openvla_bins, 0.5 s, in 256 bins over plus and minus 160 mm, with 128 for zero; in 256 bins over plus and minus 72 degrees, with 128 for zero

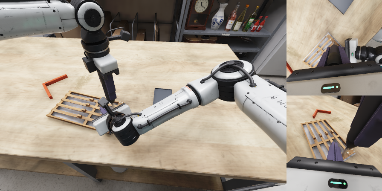R -178 61 565, -51 -13 85, 79 -45 40, 1. L -125 -10 476, 0 67 74, 61 59 -53, 36. Base. Camera 500, 0 -67 -74

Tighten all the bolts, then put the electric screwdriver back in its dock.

128 128 128 128 128 128 11 128 120 119 128 128 128 53 128 128 128
